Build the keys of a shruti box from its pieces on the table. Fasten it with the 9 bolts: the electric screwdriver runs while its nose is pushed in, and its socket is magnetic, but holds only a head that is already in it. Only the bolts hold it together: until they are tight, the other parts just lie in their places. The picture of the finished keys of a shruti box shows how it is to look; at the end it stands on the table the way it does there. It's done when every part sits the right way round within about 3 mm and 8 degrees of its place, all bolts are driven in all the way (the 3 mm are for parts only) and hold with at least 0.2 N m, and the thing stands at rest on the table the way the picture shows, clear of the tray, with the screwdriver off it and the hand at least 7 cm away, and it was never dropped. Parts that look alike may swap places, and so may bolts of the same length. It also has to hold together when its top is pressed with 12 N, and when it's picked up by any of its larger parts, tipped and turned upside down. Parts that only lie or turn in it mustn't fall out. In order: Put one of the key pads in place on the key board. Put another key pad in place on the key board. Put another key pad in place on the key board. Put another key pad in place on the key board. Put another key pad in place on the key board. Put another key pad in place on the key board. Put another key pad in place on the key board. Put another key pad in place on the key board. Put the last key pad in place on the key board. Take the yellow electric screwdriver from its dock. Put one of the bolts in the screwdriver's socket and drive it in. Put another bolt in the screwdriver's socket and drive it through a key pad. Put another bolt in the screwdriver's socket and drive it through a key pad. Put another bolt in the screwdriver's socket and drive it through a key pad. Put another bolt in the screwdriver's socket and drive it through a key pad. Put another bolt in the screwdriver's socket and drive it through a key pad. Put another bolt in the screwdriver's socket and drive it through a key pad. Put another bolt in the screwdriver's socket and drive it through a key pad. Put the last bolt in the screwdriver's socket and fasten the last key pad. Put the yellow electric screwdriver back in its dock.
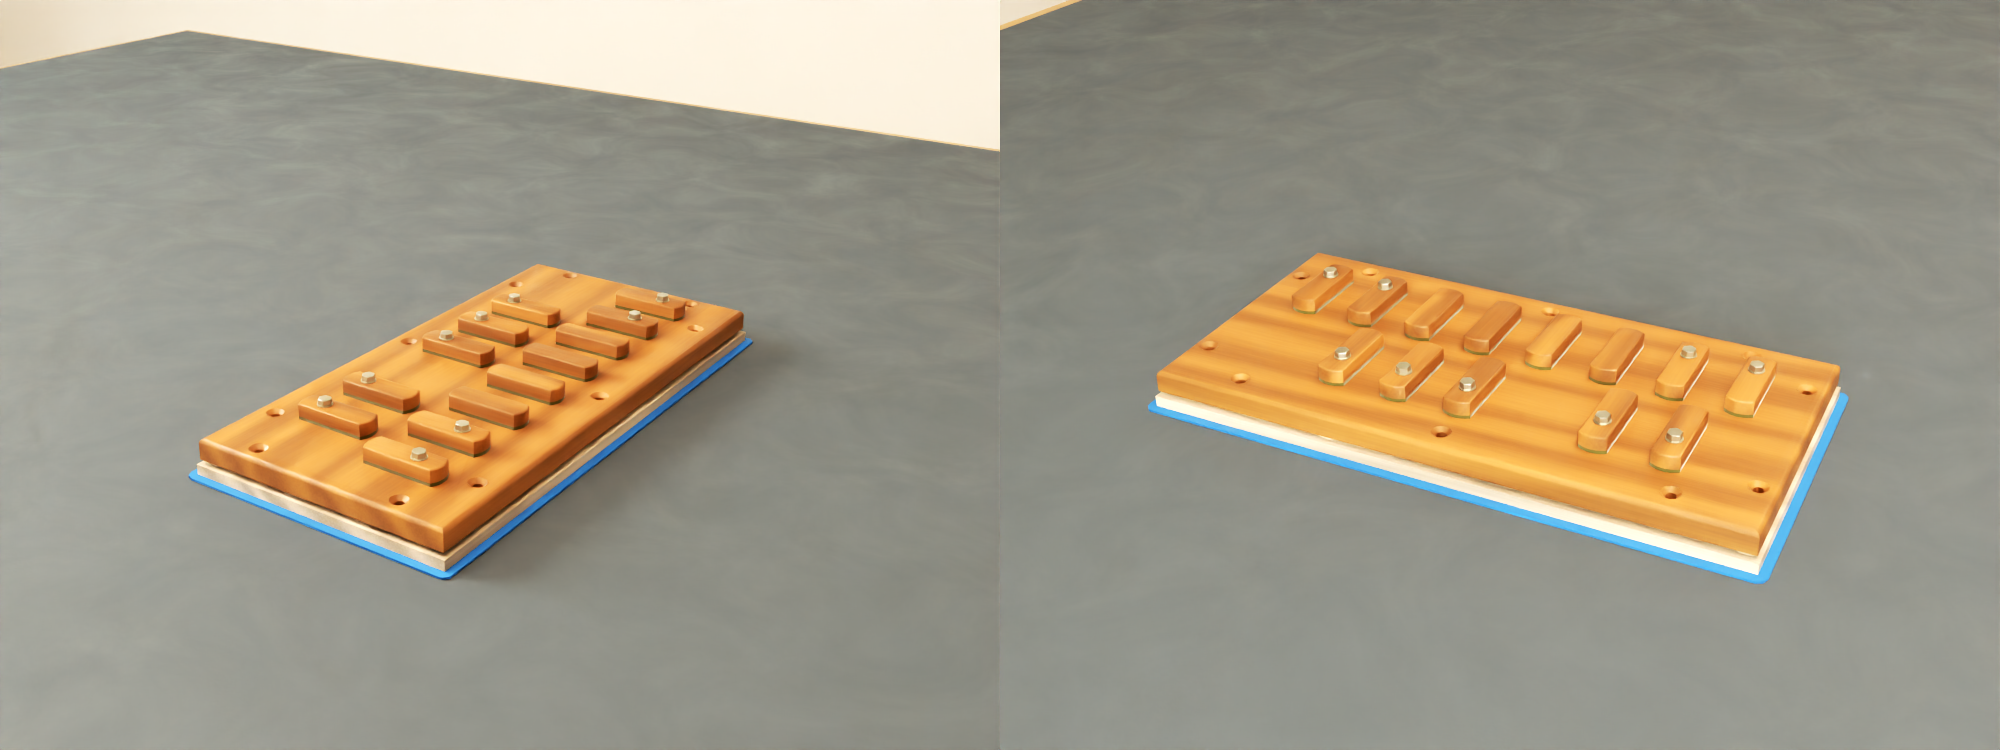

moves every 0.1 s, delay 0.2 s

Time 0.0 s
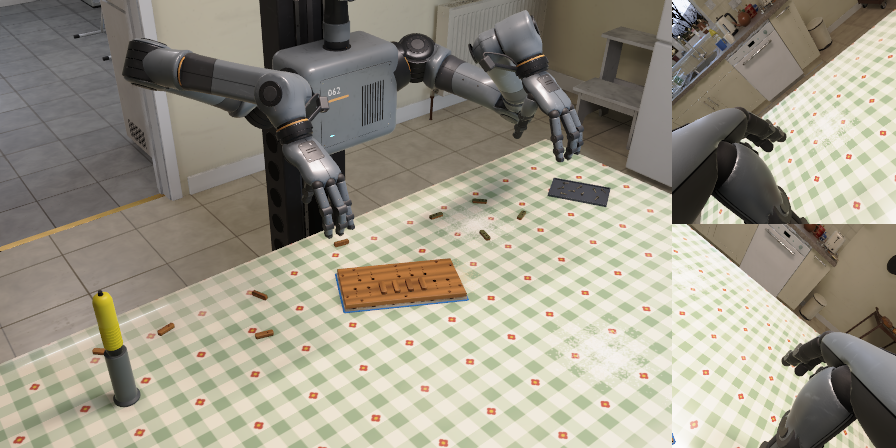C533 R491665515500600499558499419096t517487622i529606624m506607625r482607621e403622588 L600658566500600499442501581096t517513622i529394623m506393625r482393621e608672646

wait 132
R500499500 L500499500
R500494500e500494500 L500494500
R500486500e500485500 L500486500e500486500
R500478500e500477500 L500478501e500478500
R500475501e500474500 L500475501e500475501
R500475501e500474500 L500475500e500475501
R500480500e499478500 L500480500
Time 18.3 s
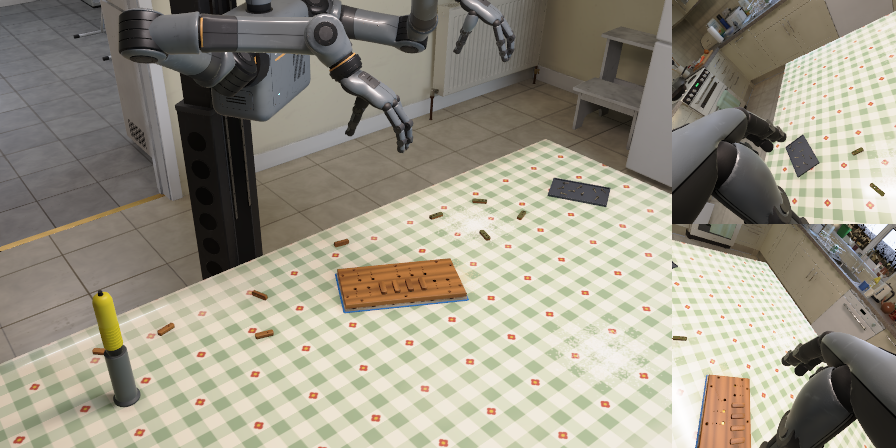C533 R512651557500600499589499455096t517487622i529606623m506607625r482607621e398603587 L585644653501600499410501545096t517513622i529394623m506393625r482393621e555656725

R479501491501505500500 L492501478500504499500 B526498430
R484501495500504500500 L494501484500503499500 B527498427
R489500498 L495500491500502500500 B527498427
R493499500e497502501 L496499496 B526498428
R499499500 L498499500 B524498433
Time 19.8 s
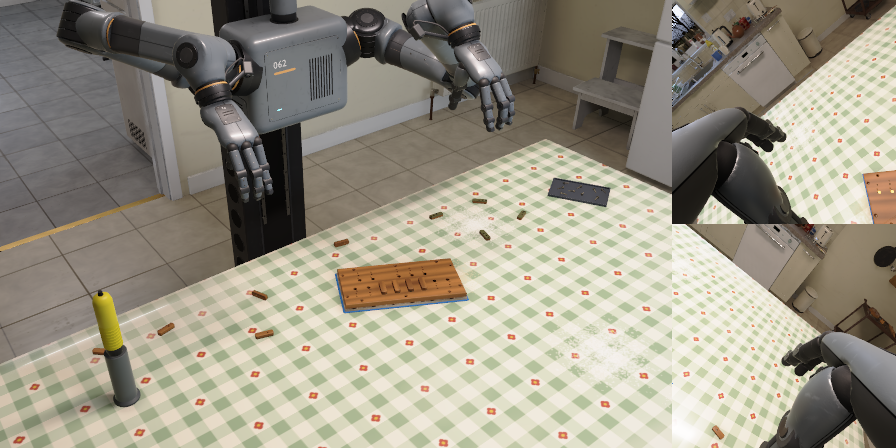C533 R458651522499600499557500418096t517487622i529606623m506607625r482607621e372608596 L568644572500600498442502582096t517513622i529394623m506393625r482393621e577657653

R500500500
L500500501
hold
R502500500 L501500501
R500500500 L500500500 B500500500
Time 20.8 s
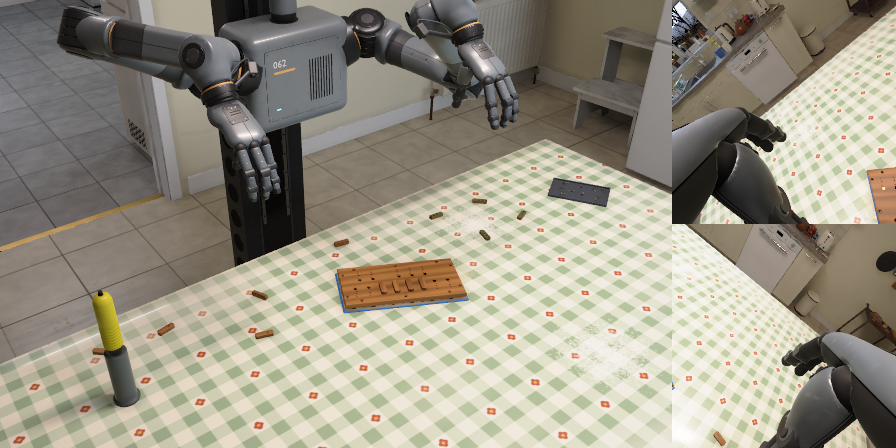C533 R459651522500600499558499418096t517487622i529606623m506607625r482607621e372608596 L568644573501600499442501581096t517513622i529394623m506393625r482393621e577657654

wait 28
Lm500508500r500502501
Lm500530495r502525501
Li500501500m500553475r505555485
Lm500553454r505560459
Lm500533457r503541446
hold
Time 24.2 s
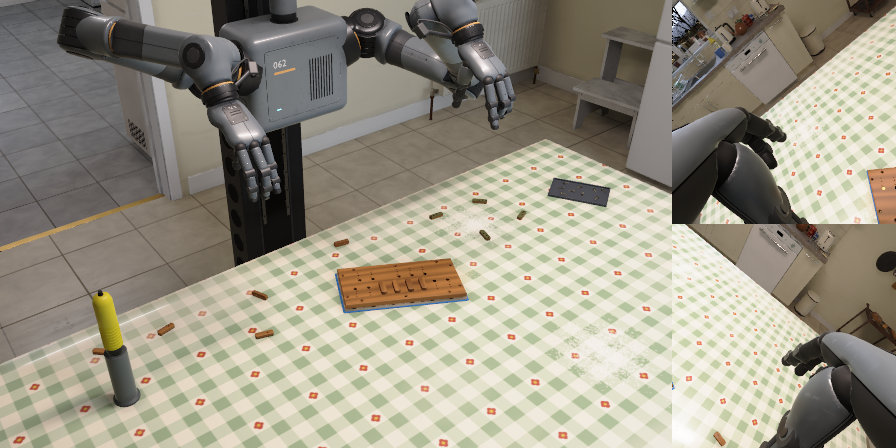C533 R459651522500600499558499418096t517487622i529606623m506607625r482607621e372608596 L568644573501600499442501581076t517513622i529395624m506445602r486445607e577657654

Lm500502491
Lr500500495
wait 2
Rm500493500r500499500
Rm500467495r502480501
Rm500444474r504448488
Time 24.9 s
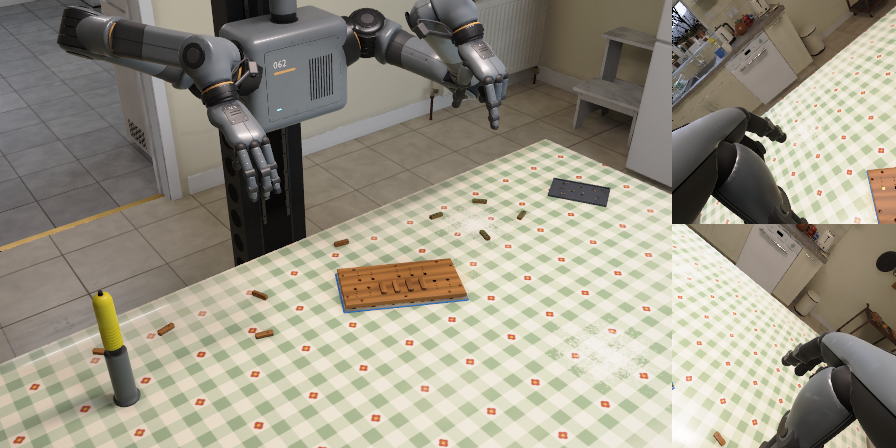C533 R459651522500600499558499418096t517487622i529606623m506607625r482607621e372608596 L568644573501600499442502581071t517513622i529395624m506456575r487460567e577657654

Ri500499500m500447458r505437459
Rm500469460r503455448
Rr501483458
Rm500497491
Rm500499494r500500494
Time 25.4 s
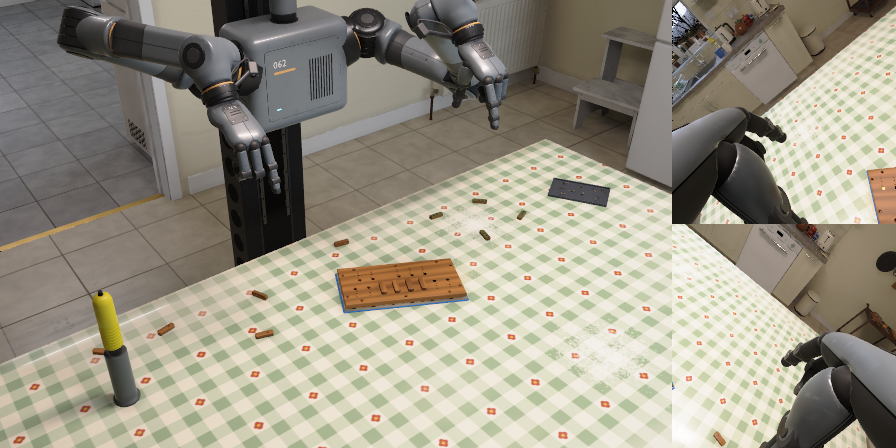C533 R459651522500600499558499418071t517487622i529605624m506545583r487540578e372608596 L568644573501600499442501581071t517513622i529395624m506456575r487460567e577657654

Rm500500496r500500498
hold
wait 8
Li500503501
L502504504t500499500i500504501e504501507
L506512511500501500500t500495502i499509503m500500499r500500499e511503520
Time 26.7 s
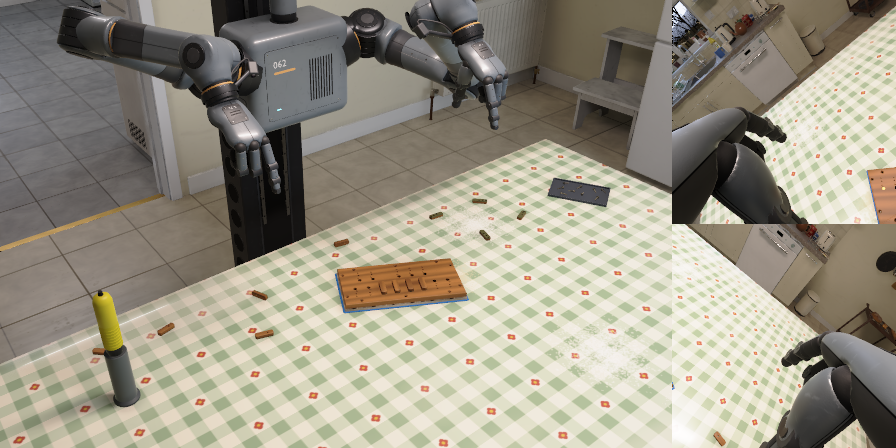C533 R459651522500600499558499418071t517487622i529605624m506544575r487540567e372608596 L568644573501600499442501581071t517513622i529395624m506456575r487460567e577657654

L510524517t500485504i499518503m500500497r500500497e517504534
L511535518500502500500t501471505i498531501e519502545
L511541517500503501500t500473503i498527499m500500497r500500497e515506546
L511544516500503501500t501470500i498527495m500500497r500500497
L510544516500503500500t500483498i499513496m500500497r500500497
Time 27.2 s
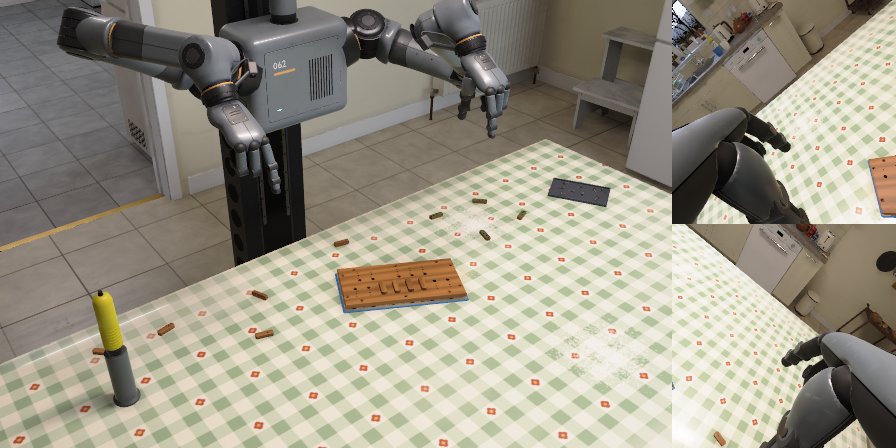C533 R459650522500600499558499418071t517487622i529605624m506544575r487540567e372608596 L573656580501600499444502583039t517494626i526421627m506456573r487460564e584659672

L510543516500502500500t501483496i499513495m500500497r500500497
L510543517500502500500t500497498i500501499m500500497r500500497
L510544516500503500500t501491496i500505492m500500497
L510544515500503500500t500501499i501497495m500500497r500499497
L509544514500503500500t501494497i500502493m500500497
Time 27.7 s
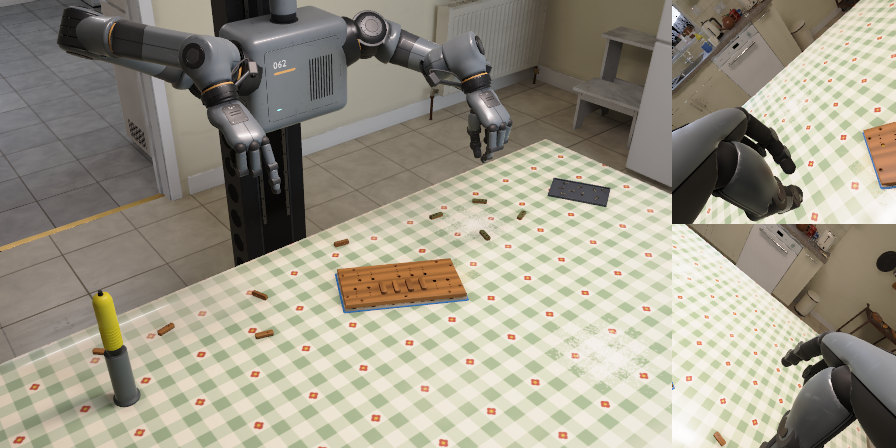C533 R459651522500600499558499418071t517487622i529605624m506544575r487540567e372608596 L578680588501600498448502585003t518468624i525442621m506456568r487460560e584670690

L509544515500502500500t499525499i502485493m500500506r500501506
L509544516500502501500t499517491i502484494m500499507r500501506e493508530
L509545516500502500500t499516487i502483496m500499507
L509546514500502500500t499507488i501490498m500500504r500500504
L507547511i500494499r500500503
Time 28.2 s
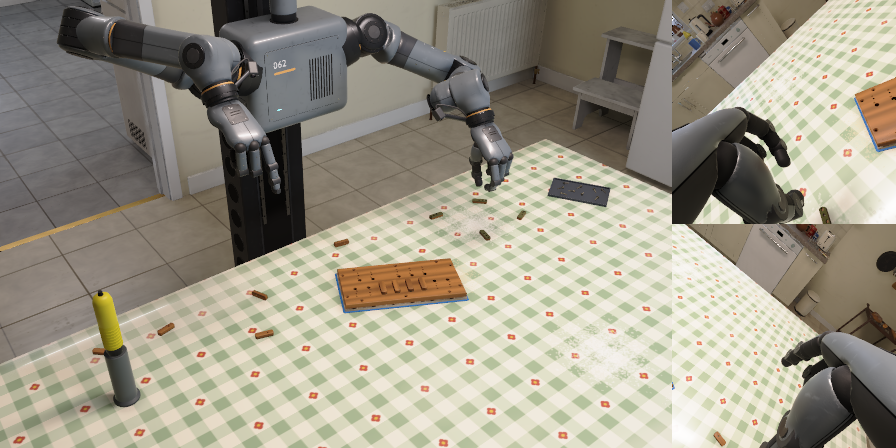C533 R459651522500600499558499418071t517487622i529605624m506544575r487540567e372608596 L583704596500600498452501588021t518481618i526430610m506456572r487460563e580676706

L504546507t500502498
L502540505t500501499
L501531504t500500499
L500520503
L500509501
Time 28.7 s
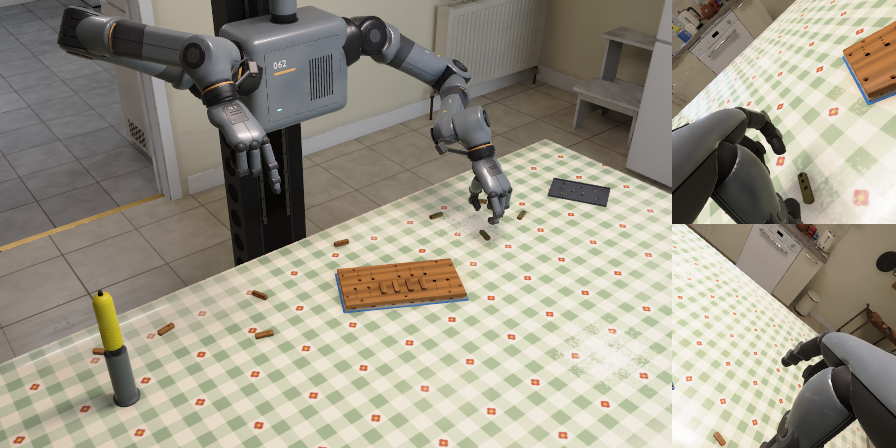C533 R459651522500600499558499418071t517487622i529605624m506544575r487540567e372608596 L586727601500600499453501589030t517485609i527422609m506456574r487460566e575683712

hold
hold
hold
hold
hold
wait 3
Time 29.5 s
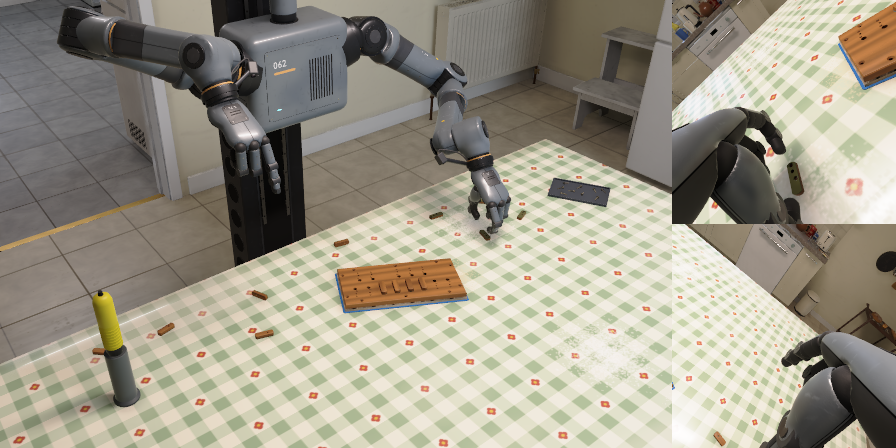C533 R459651522500600499558499418071t517487622i529605624m506544575r487540567e372608596 L586731601500600499453501588030t517485608i527422609m506456574r487460566e574684713

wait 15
L501502500
L502504499
L502505498
L502504497
L503504498
L503504499500499500500
L502505499
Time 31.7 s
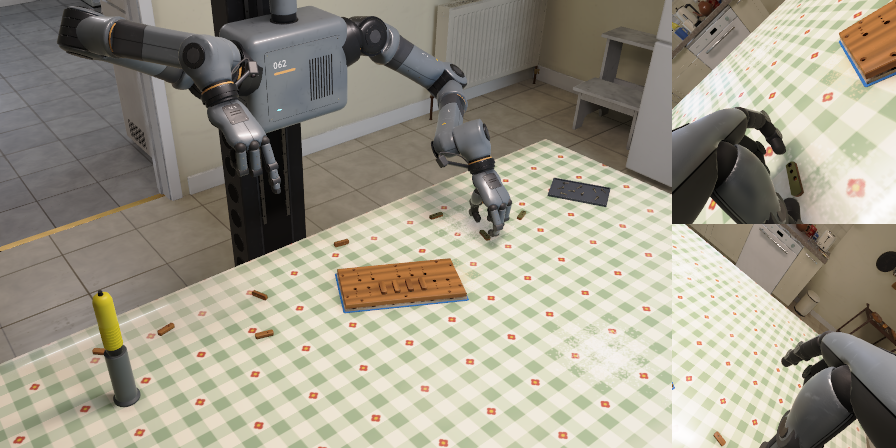C533 R459651522500600499558499418071t517487622i529605624m506544575r487540567e372608596 L587733600500600499453501588030t517485608i527422609m506456574r487460566e574684711

L502505499
L501505499
L501505499
L500505500
L500505500
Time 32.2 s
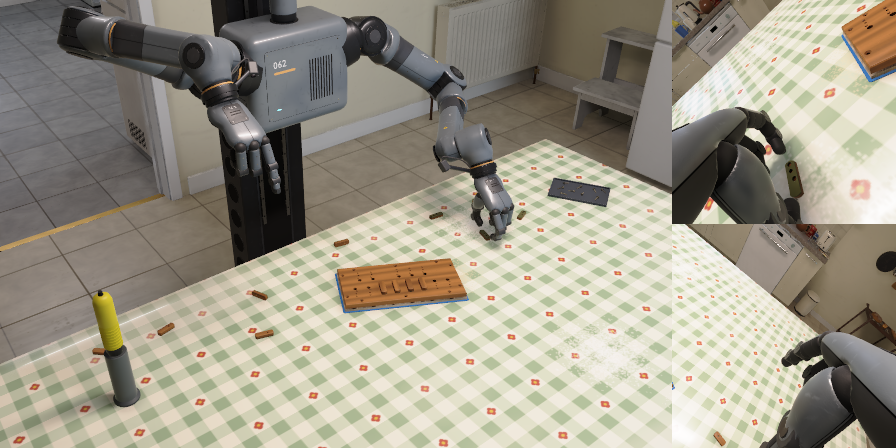C533 R459651522500600499558499418071t517487622i529605624m506544575r487540567e372608596 L588735600500600499453501588030t517485608i527422609m506456574r487460566e573686711

L500505500
L500505500
L499505500
L500500500
hold
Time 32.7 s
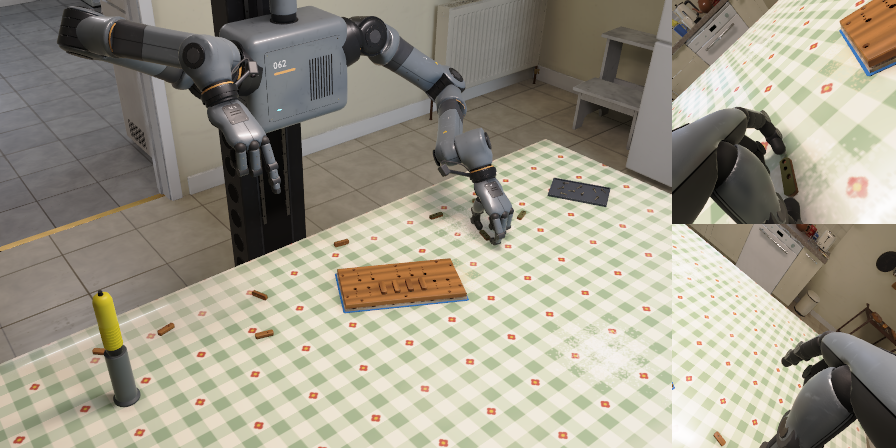C533 R459651522500600499558499418071t517487622i529605624m506544575r487540567e372608596 L588738600500600498453501588030t517486608i527422609m506456574r487460566e573687710

hold
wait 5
Lt500498500i500501500
Lt501497500i500503500r500500499
L500500501t501496499i500504499m500500497r500500497
Lt500496499i499504499
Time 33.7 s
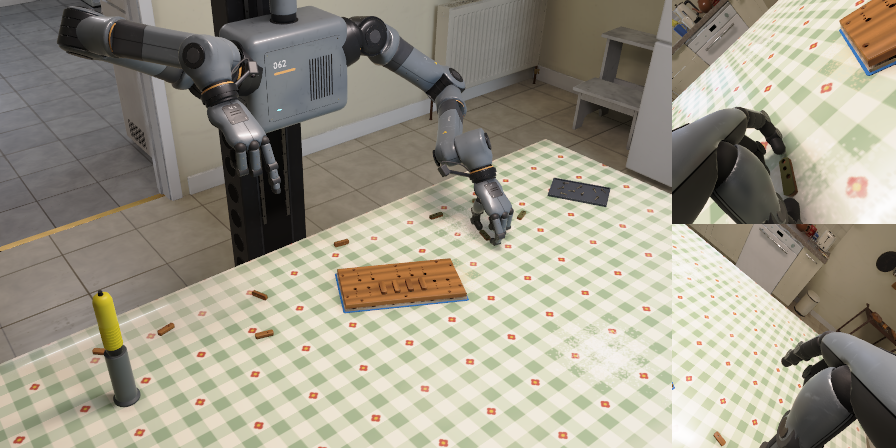C533 R459651522500600499558499418071t517487622i529605624m506544575r487540567e372608596 L588738600500600499453501588029t517485608i527422609m506456574r487460566e573686710

L500500500t500496499i500504499m500500497r500500497
Li500503500m500500497r500500497
Lt500497500i500503500m500500497r500500497
Lm500500497r500500497
L500498500500500498500t500498500i500502500m500500497
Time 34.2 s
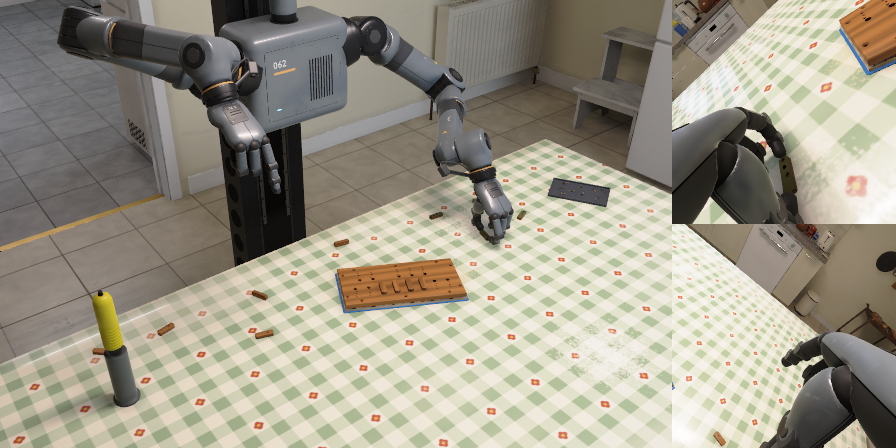C533 R459651522500600499558499418071t517487622i529605624m506544575r487540567e372608596 L588738600500600499453501588021t518480607i526428608m506456570r487460562e573686711

L499495500502500494500t500497500i500503500m500500497r500499498
L498494499504500489500m500500497
L498495499505500485500t500497500i500503500
L498497500506500482500r500499499
L498498499506500482500i500503499
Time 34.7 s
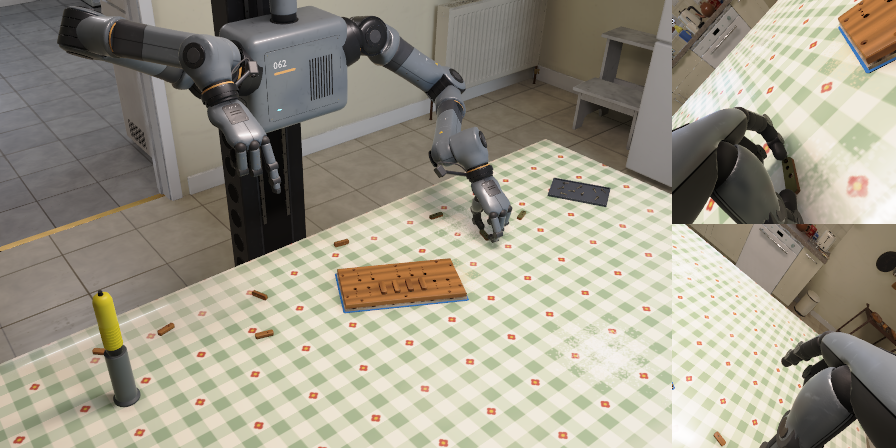C533 R459651522500600499558499418071t517487622i529605624m506544575r487540567e372608596 L588736600512599502453503588018t517478607i526430608m506456566r487459559e573687708

L498499499506500482500t501497499i500504499m500499500
L497499499506500481500t501496499
L497500499506500481500
L497501499506500482500
L498502500507500482500
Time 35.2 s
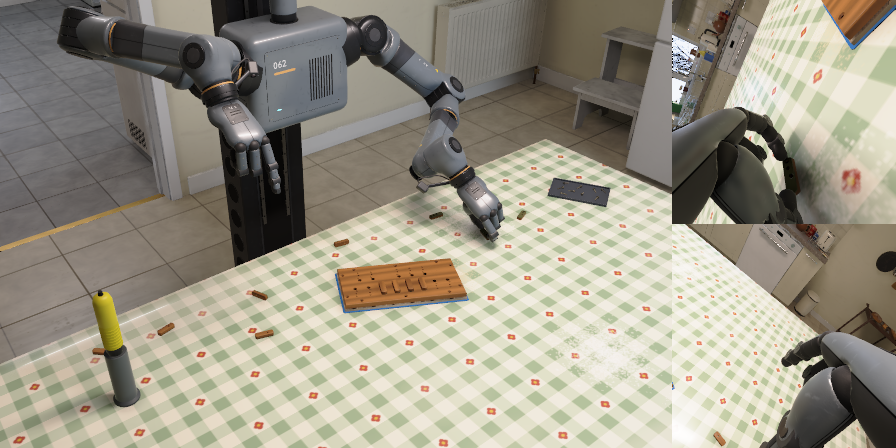C533 R459651522500600499558499418071t517487622i529605624m506544575r487540567e372608596 L588734600544589513455510589018t517477608i526430609m506455565r487458558e572691701

L499503500506500483500
L499504500505500486500
L498504499
L498504499501500498500
L497505499
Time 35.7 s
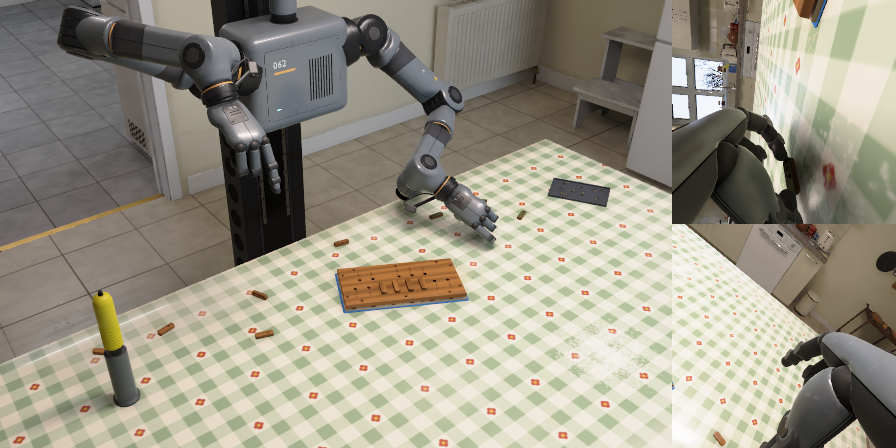C533 R459651522500600499558499418071t517487622i529605624m506544575r487540567e372608596 L588734600568570521458514590018t517477608i526430609m506455565r487458558e570693695

L496505499
L496505499e501499498
L496504499
L497503500
Lt501497499i500502499
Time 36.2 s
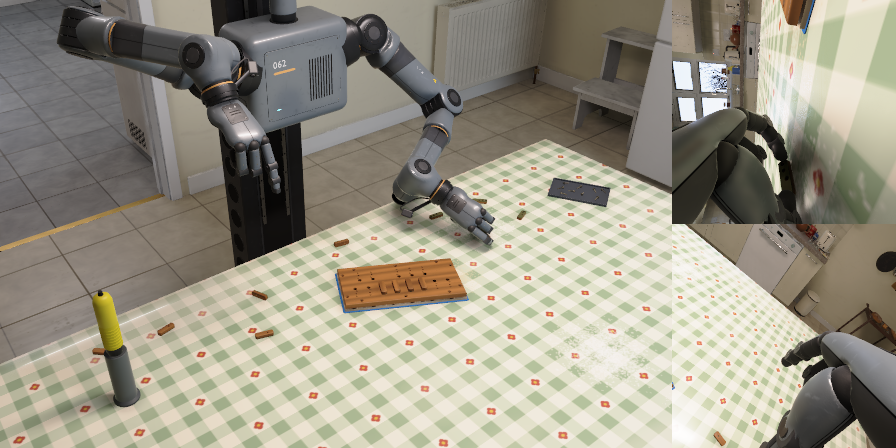C533 R459651522500600499558499418071t517487622i529605624m506544575r487540567e372608596 L586734599569570521459514590018t516477608i526430609m506455565r487458558e570693694

L499501500t500499500i500501500
Lt499501500i500499500
Lt499502500i500498500
L500501500t499503500i500497500
Lt500504500i500496500
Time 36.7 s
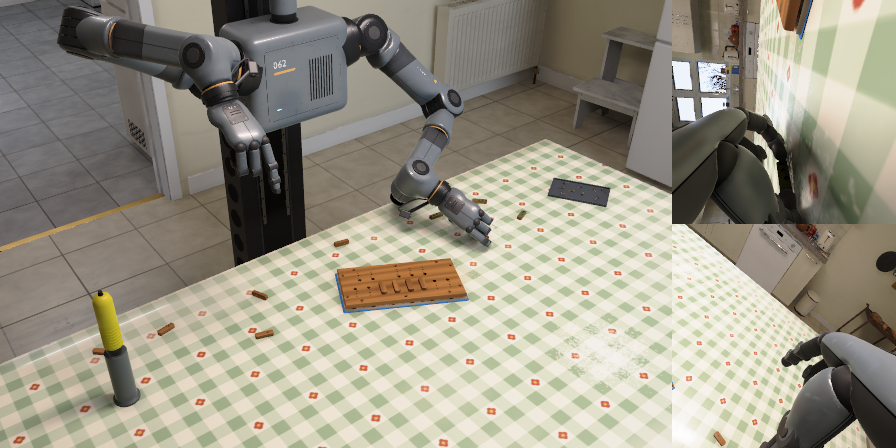C533 R459651522500600499558499418071t517487622i529605624m506544575r487540567e372608596 L585735599569570521458514590019t516478608i526430609m506455565r487458558e569694693

Lt501505500i501494501m500501503r500501502
Li501494501m500501505r500501505
Li501494501m500500506r500501505
Lm500500506r500501506
L501498500500500501500t501503501i501494501m500500505
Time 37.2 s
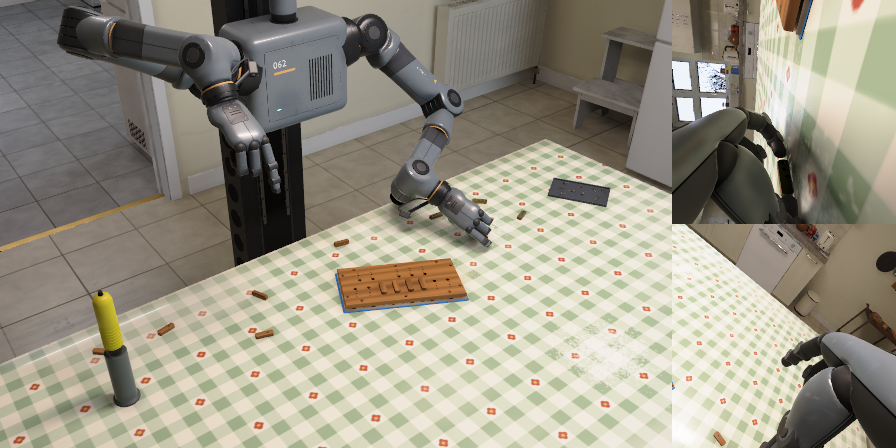C533 R459651522500600499558499418071t517487622i529605624m506544575r487540567e372608596 L585735599568570521458514590026t517483607i527425608m506456569r487459561e569693694

L501491500499500504500r500500503
L502486500497500509500i500498500
L503490501494500517500i500502500
L503495502492500523500
L503497502492500526500
